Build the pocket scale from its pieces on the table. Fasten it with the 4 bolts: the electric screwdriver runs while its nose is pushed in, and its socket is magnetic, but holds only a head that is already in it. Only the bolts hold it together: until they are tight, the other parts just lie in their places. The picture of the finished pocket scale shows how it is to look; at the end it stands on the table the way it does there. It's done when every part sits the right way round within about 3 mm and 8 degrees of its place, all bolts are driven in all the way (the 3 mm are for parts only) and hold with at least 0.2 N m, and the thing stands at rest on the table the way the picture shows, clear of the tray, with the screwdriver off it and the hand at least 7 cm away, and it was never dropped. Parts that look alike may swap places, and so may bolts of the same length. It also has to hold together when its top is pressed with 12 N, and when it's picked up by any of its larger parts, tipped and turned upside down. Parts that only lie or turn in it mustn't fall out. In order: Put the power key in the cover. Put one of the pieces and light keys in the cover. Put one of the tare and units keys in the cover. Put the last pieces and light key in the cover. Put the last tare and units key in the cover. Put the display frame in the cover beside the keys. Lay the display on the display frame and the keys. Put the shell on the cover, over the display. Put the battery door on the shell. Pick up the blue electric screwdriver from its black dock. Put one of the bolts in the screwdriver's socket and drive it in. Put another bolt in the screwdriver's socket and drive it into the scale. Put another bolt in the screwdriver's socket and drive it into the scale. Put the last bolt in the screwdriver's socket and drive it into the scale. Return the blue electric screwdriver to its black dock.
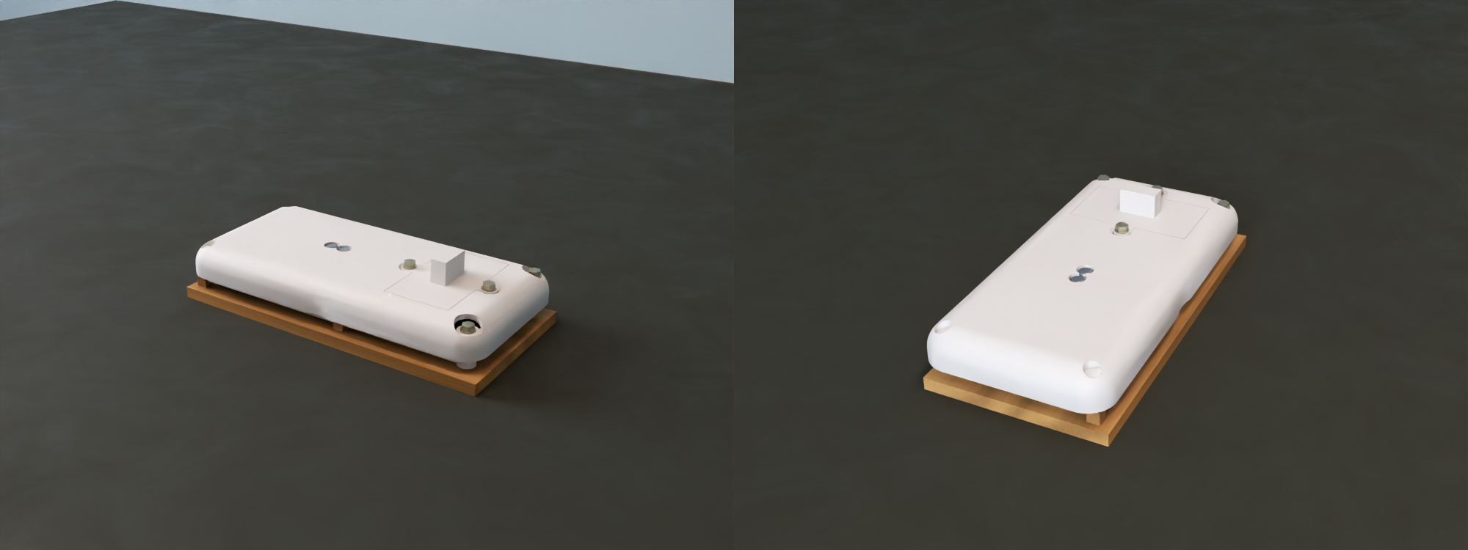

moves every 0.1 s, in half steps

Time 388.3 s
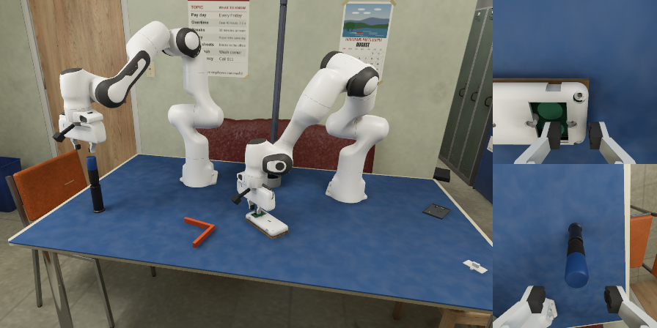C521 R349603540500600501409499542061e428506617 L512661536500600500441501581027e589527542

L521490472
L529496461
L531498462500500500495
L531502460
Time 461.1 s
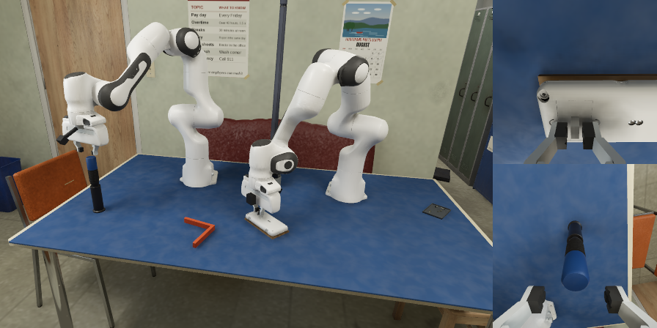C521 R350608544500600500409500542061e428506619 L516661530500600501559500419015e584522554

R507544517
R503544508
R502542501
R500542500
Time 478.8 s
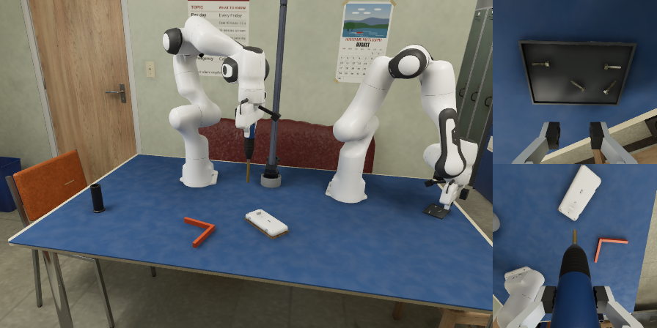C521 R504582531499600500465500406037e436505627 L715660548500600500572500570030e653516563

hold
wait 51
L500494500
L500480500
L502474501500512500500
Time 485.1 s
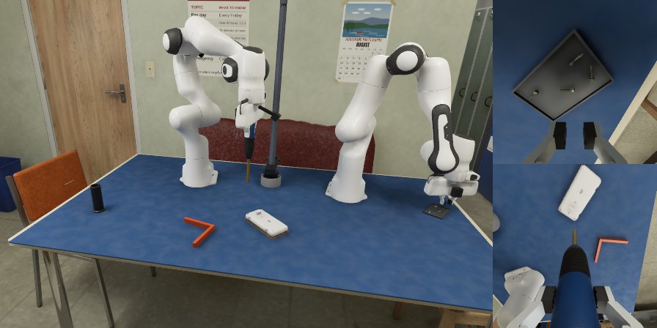C521 R504582531499600500465500406037e436505627 L713658550501600500600499497017e652514569

L493508505499560502493
L493508505500560500500
L493508505500560500500
L495508506500560500500
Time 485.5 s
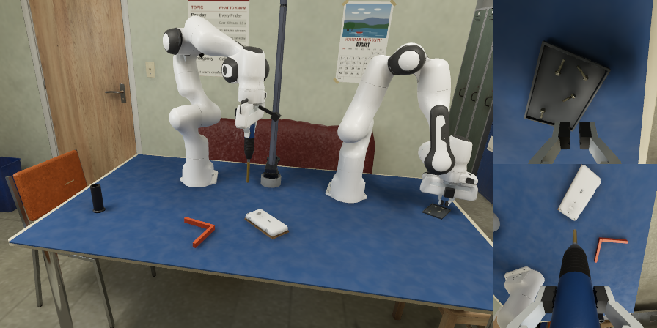C521 R504582531499600500465500406037e436505627 L711660551500600500588500453009e654514570

L495508506500560500500
L493508505500560500500
L493508505500560500500
L493508505500560500500
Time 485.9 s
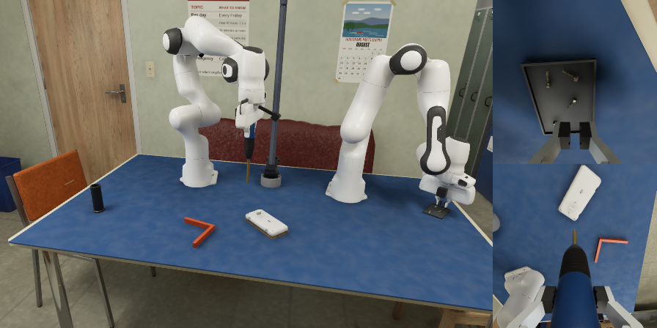C521 R504582531499600500465500406037e436505627 L710661552500600500559500419009e656515572

L493508505500560500500
L494508504500554500500
L496514504500546500500
L496518503500532500500
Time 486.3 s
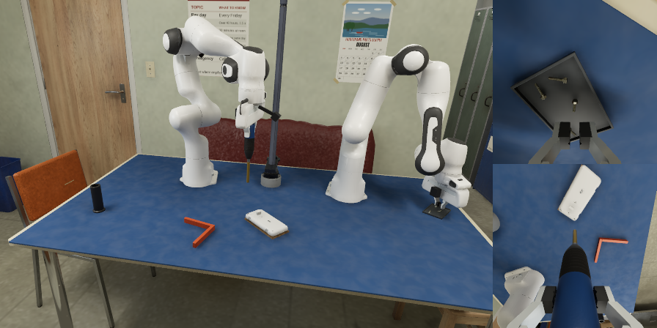C521 R504582531499600500465500406037e436505627 L708663553501600501522500402009e658516574

L498520504499514502500
L500516500
hold
hold
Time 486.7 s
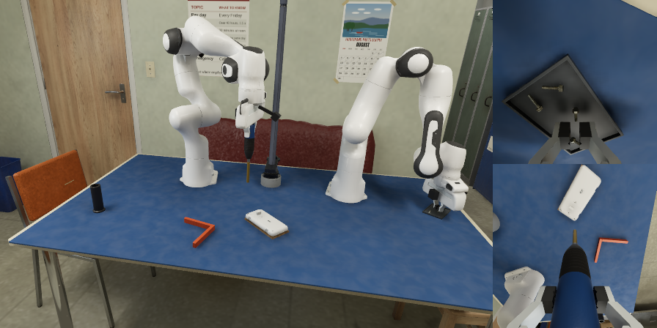C521 R504582531499600500465500406037e436505627 L708667554500600500515500401009e662518574

L500500500
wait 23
L500502500
L501506498501498498500
L501508498501496498500
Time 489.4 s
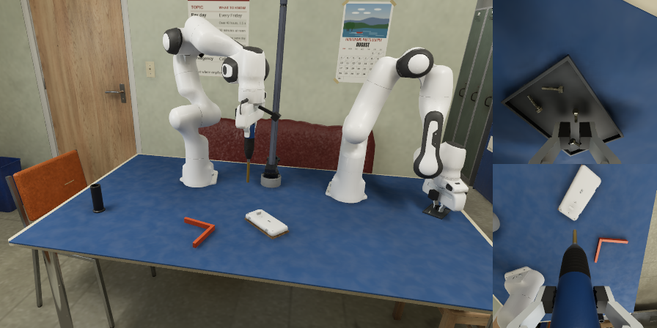C521 R504582531499600500465500406037e436505627 L708667554500600500516500401009e662518573

L501508498
L502508501
L500506500
L500504500
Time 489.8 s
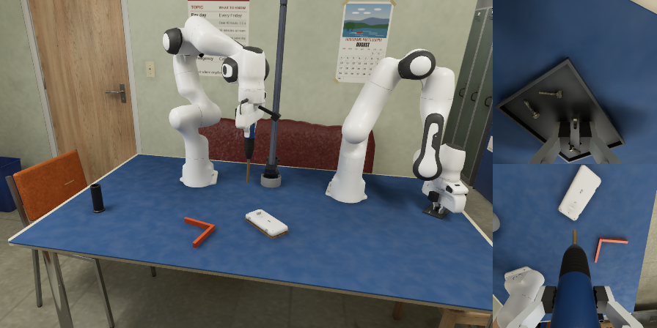C521 R504582531499600500465500406037e436505627 L708669554500600501518501402009e663519572

L501502498
L501504498
hold
L500504500
hold
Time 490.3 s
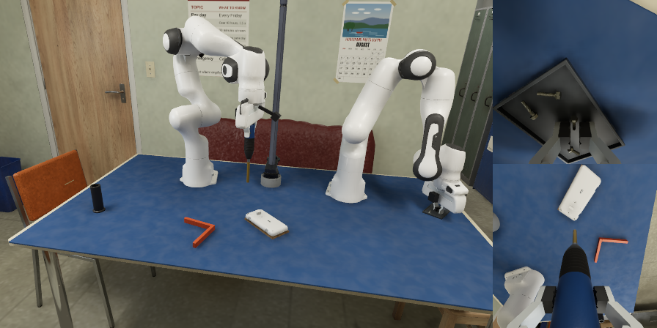C521 R504582531499600500465500406037e436505627 L709669553501600500518500402009e664519572

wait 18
L500502500
L500498500
hold
L500498500
hold
L500498500500500500497
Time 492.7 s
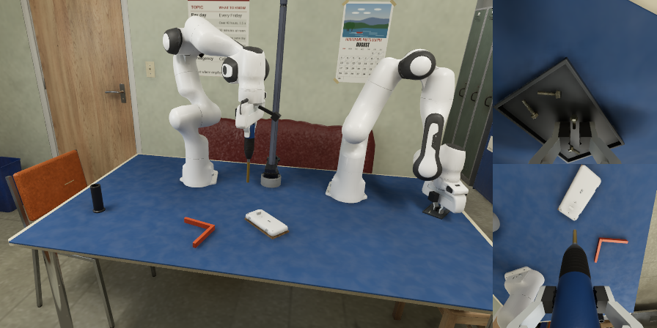C521 R504582531499600500465500406037e436505627 L709669553501600501518500402009e664519572

hold
hold
L500500500500500500505
L502500501
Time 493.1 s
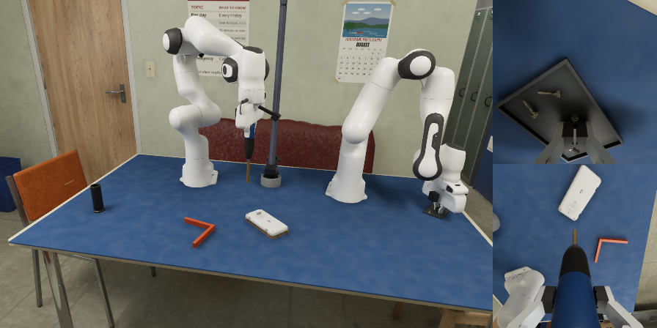C521 R504582531499600500465500406037e436505627 L709669553501600501518500402005e663519572

L504500500
L504502500
L504502500
L504500502
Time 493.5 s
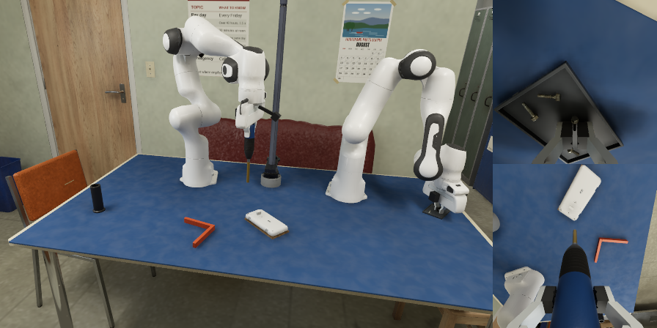C521 R504582531499600500465500406037e436505627 L709669553501600501518500402005e664519572

hold
hold
L500500500500500500497
hold
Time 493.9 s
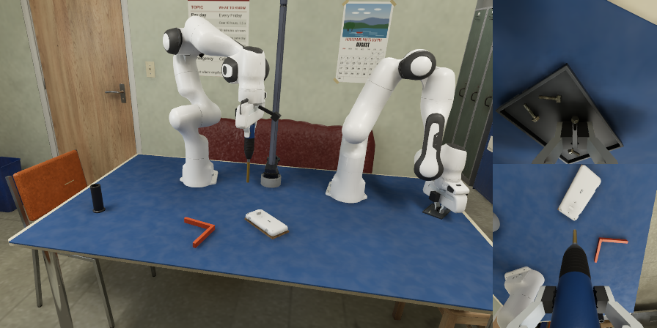C521 R504582531499600500465500406037e436505627 L710669554501600501518500402005e664519572

hold
hold
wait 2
L500500500500500500507
hold
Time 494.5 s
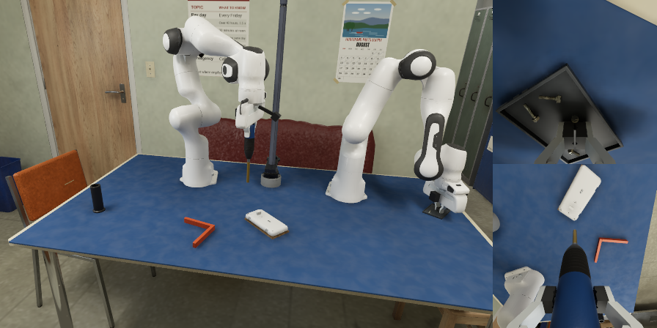C521 R504582531499600500465500406037e436505627 L710669554501600501518500402002e664519572

hold
hold
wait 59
L500498500500500500504
L500486500
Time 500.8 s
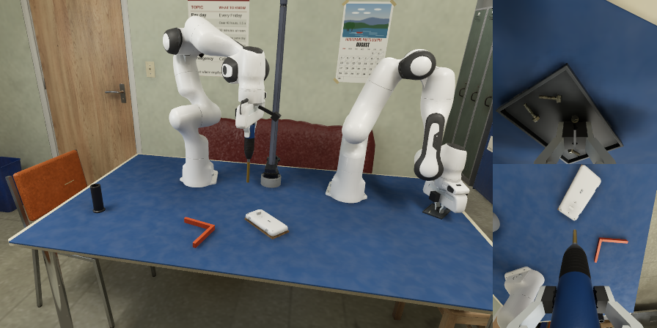C521 R504582531499600500465500406037e436505627 L710668554500600501518501402002e664519572

L499468497500498500500
L490446493501490503500
L477430488504480511500
L459422479505470516500
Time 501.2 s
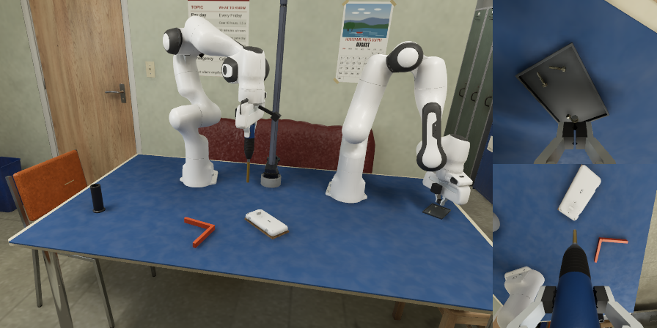C521 R504582531499600500465500406037e436505627 L706657552497600502528503404002e653513576

L443424471508462520500
L423442466512460522500
L412464462513458522500
L405484457513460522500
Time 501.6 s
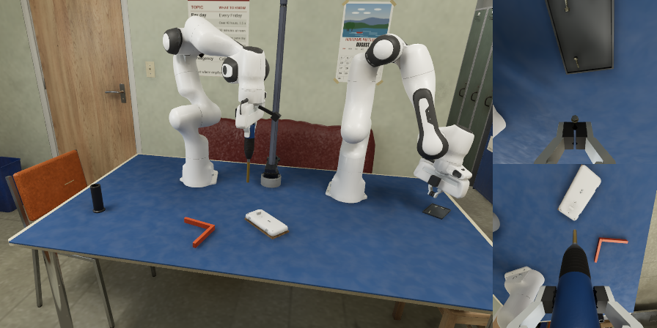C521 R504582531499600500465500406037e436505627 L690646545481598506554515417002e635507579

L405492452512462522500
L405498449512462520500
L402498450513462518500
L400500449515464519500
